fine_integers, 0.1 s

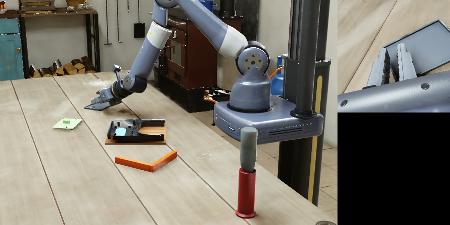R 539 -341 34, 48 -75 -46, -85 -53 -3, 15. Base. Camera 966 1583 604, -34 -89 -30, -94 35 -1
53898,-34070,3412,20278,-11503,12576,1485,0,0,0

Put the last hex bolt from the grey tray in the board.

54052,-34359,3048,20212,-11572,12528,1104,0,0,0
